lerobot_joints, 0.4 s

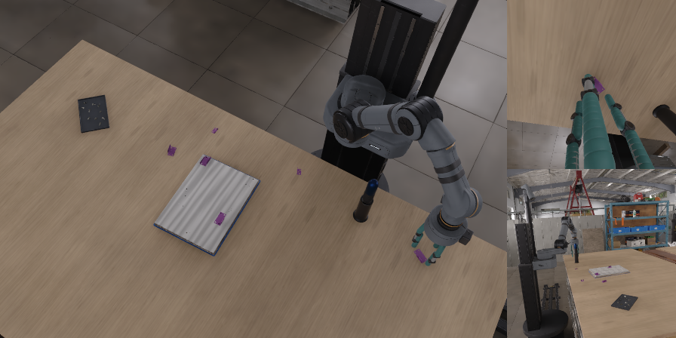R joints -12 -53 34 95 -16 61 -12, 379 387 27, 0 0 -100, 87 -50 0, 60. Torso joints 605. Base. Camera 1207 264 1475, -46 -27 -84, -52 85 2
{"j1.pos": -11.9, "j2.pos": -52.9, "j3.pos": 34.0, "j4.pos": 94.7, "j5.pos": -16.3, "j6.pos": 60.5, "j7.pos": -11.6, "grip.pos": 47, "t1.pos": 604.6, "forward.pos": 0.0, "left.pos": 0.0, "turn_left.pos": 0.0}

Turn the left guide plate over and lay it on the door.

{"j1.pos": -11.6, "j2.pos": -50.2, "j3.pos": 34.4, "j4.pos": 92.3, "j5.pos": -17.1, "j6.pos": 63.0, "j7.pos": -14.8, "grip.pos": 20, "t1.pos": 604.6, "forward.pos": 0.0, "left.pos": 0.0, "turn_left.pos": 0.0}
